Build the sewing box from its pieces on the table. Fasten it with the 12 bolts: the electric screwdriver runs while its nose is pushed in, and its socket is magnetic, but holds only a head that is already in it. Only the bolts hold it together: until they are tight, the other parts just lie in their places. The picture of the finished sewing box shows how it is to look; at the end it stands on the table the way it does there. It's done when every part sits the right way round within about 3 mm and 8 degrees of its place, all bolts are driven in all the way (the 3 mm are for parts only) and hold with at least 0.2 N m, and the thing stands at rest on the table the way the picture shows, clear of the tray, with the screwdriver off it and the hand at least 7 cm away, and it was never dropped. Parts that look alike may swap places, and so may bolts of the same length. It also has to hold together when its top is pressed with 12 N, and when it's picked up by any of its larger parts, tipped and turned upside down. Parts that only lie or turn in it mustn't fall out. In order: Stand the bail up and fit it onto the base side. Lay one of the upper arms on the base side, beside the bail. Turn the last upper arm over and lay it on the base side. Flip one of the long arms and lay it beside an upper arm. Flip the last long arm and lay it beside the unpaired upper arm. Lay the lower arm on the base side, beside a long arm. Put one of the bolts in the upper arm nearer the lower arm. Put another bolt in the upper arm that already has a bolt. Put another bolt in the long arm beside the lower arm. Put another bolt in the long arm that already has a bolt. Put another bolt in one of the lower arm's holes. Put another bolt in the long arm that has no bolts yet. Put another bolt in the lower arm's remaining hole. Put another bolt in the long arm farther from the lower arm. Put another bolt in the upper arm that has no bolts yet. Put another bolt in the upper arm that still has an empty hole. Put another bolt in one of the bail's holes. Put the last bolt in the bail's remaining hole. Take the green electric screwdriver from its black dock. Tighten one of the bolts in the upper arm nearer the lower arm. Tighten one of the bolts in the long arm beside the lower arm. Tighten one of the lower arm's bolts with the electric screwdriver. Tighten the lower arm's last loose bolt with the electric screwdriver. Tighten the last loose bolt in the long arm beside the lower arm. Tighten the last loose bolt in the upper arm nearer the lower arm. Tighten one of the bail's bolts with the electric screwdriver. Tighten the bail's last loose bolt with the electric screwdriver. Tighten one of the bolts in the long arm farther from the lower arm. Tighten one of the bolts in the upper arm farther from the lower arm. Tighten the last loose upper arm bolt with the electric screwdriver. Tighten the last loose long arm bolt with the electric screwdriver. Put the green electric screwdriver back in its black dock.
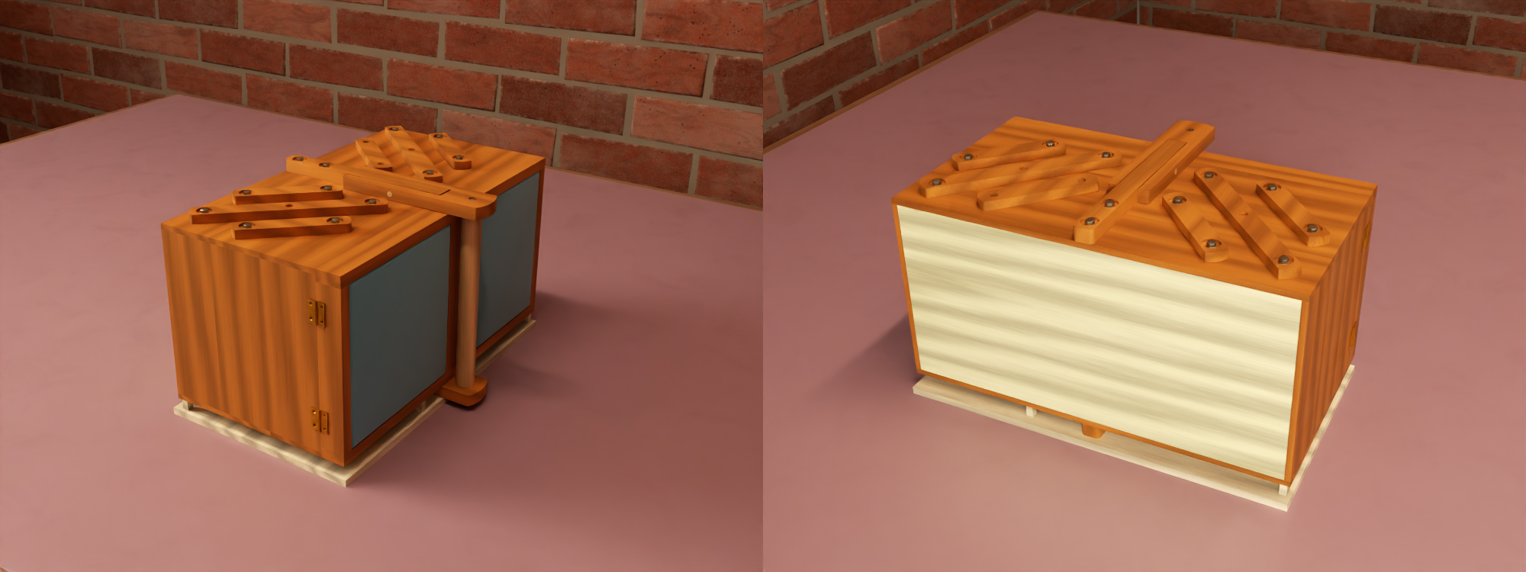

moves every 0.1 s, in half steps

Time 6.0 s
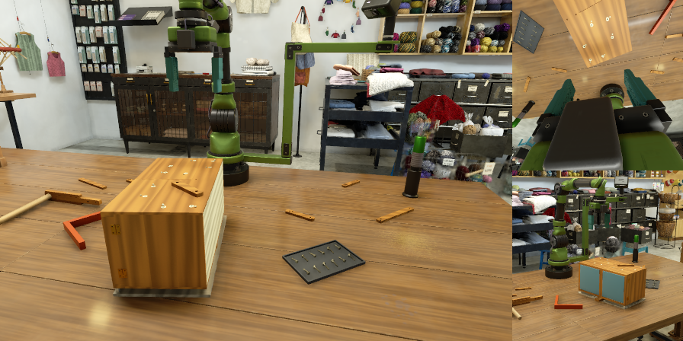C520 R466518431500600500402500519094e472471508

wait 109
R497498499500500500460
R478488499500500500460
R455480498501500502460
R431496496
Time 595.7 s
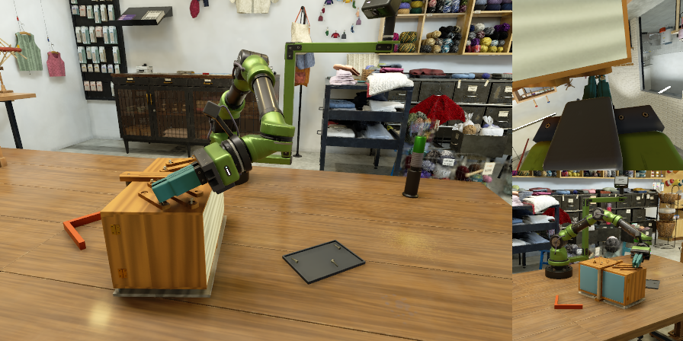C520 R460553367412535467534499406006e498504457

hold
hold
hold
hold
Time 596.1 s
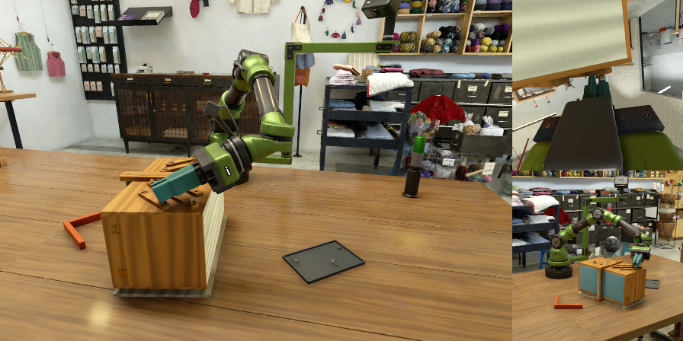C520 R460553367412535467534499406006e498504457

hold
hold
hold
hold
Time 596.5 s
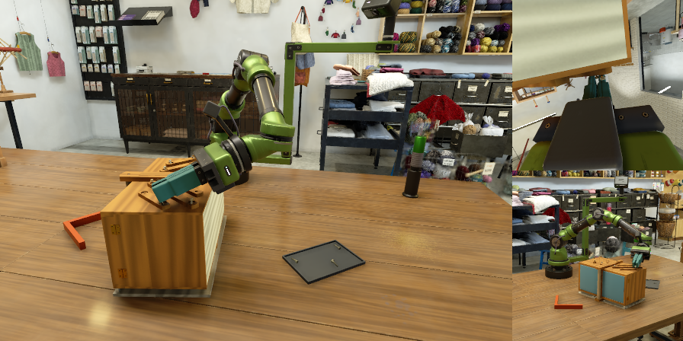C520 R460553367412535467534499406006e498504457

hold
hold
hold
hold
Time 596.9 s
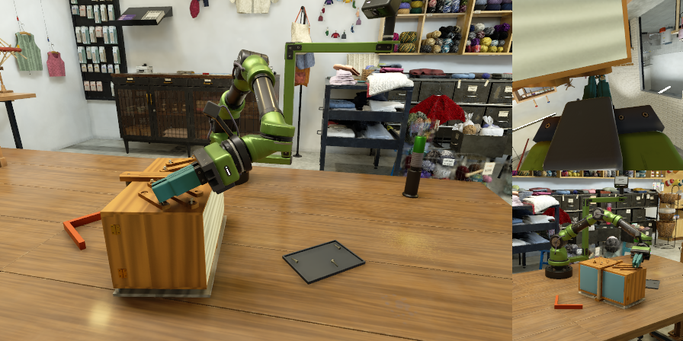C520 R460553367412535467534499406006e498504457

hold
hold
hold
hold
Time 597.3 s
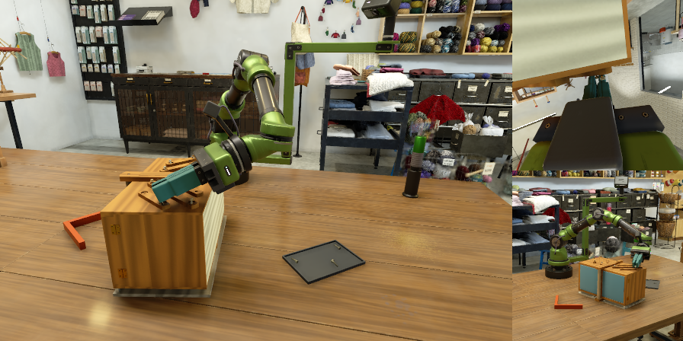C520 R460553367412535467534499406006e498504457

hold
hold
hold
hold
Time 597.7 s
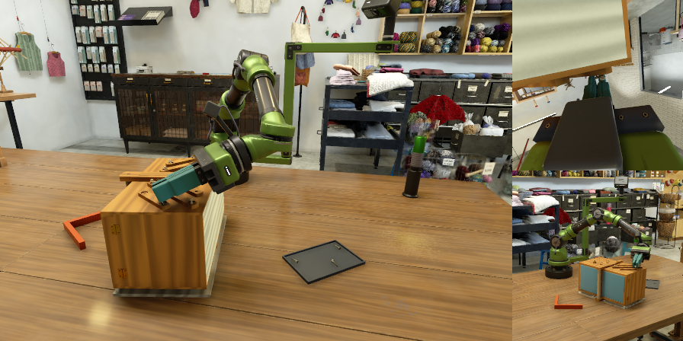C520 R460553367412535467534499406006e498504457

hold
hold
R500500500
R500500500500500500514
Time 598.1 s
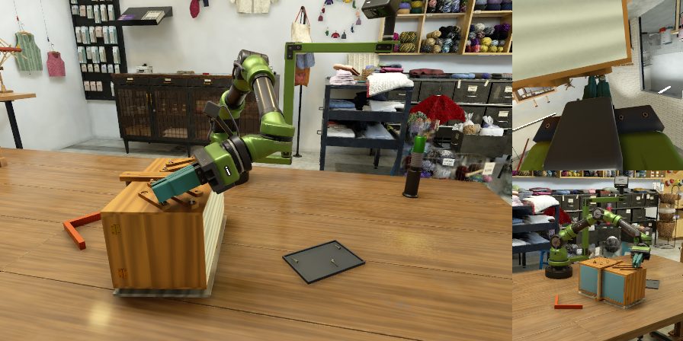C520 R460553367412536467535499406006e498504457

R500500500500500500504
R500496500
R500488500
R510474501498502497523
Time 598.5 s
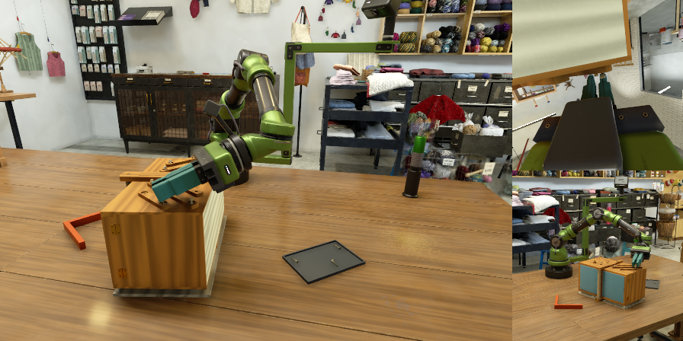C520 R460553367412536467534499406010e498504458

R528462505494504490500
R550464510487508478500
R565478516479516464500
R574492520477522456500
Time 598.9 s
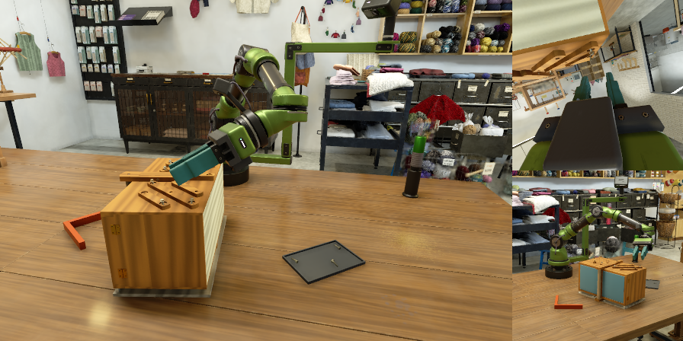C520 R470545369417546469527484405032e498501460

R580504523476526454500
R583510524476528454500
R583516524478532455500
R584522525481534455500
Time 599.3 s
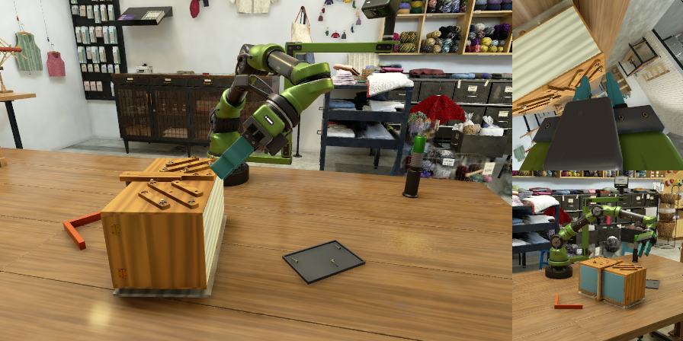C520 R485547374429565474502465406032e500501461

R585528527482536457500
R586532529485538458500
R587534526488538459500
R587538526490540459500e501514490
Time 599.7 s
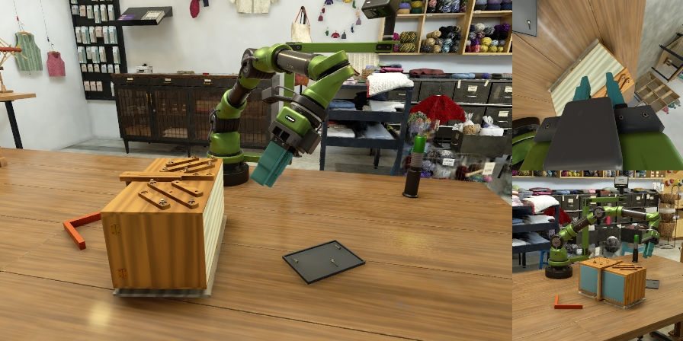C520 R506554380449585483460459418032e502503460

R585546527493542460500
R581552525494544462500
R579556524497546463500
R577564525501546465500
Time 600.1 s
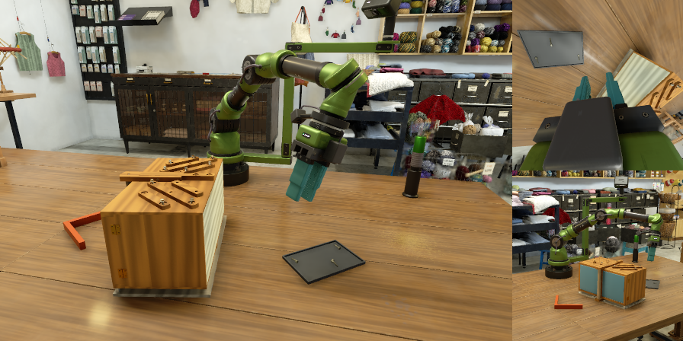C520 R524564386471596492426473439032e503506458

R576572523503546466500
R570584522504546467500
R557592518505542469500
R540592514506532478500
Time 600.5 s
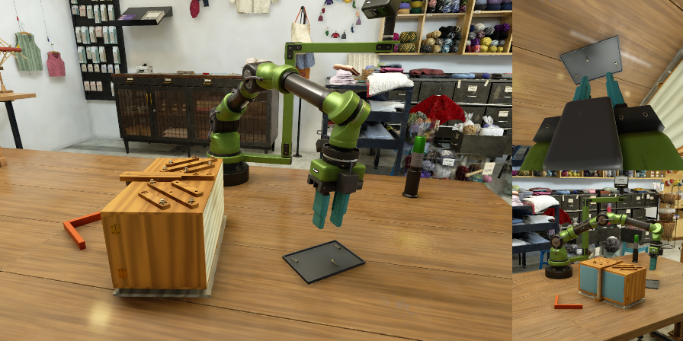C520 R539582391494600501406495467032e503511455

R523578508503516489500
R509554504
R503524501499500498500
hold
